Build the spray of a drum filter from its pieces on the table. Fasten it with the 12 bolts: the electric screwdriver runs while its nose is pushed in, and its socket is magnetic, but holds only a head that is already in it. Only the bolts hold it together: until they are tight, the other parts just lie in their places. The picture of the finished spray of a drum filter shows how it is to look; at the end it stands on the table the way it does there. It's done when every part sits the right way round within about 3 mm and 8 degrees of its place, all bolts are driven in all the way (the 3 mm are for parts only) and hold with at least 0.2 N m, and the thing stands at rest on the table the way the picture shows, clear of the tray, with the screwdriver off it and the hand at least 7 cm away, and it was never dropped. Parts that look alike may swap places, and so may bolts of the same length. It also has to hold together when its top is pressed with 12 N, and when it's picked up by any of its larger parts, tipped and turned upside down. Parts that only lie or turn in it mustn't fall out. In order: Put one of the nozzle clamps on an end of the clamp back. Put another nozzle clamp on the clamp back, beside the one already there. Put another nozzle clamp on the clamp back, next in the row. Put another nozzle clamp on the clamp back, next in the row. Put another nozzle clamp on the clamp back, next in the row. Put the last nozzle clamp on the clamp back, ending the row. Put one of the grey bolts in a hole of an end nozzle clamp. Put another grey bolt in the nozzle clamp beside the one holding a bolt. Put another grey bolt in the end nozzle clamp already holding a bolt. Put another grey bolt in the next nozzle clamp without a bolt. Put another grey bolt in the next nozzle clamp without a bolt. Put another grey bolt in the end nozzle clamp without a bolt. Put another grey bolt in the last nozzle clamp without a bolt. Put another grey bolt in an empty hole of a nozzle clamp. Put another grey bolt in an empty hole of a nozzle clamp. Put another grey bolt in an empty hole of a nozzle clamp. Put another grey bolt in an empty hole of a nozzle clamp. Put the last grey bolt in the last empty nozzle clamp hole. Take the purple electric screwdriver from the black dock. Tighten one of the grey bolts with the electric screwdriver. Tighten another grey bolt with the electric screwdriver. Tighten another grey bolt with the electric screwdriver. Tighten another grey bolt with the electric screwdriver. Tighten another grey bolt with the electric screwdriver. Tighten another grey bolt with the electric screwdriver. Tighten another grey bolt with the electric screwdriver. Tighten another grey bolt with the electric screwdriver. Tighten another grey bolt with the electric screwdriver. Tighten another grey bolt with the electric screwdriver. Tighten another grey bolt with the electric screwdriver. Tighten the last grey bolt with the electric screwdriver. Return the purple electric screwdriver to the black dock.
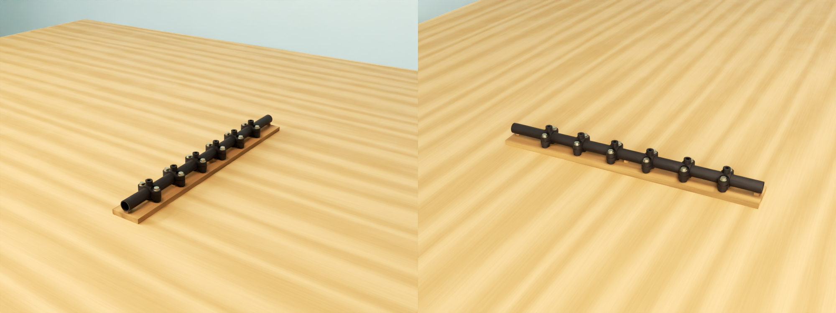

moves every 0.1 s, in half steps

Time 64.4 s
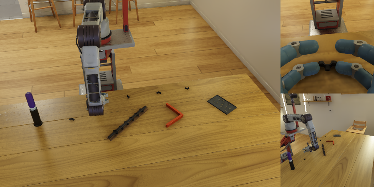C540 R438773573488544589599500513021t518481631i518519630m482520631r482480631e443654542

hold
hold
Rm500498499
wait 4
Rr500502499
hold
